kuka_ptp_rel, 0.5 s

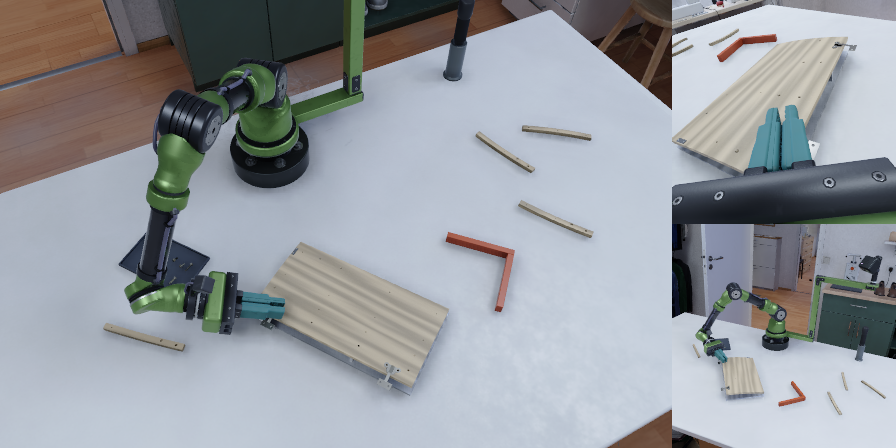R joints 39 55 -13 98 30 116 -16, 375 -141 55, 41 87 -26, 90 -43 -1, 6. Camera 854 -260 967, -53 26 -81, 45 90 0

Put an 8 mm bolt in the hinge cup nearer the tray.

PTP_REL {A1 0.09, A2 -0.03, A3 0.11, A4 -0.06, A5 0.10, A6 0.10, A7 -0.05}
GRIP(21.0)
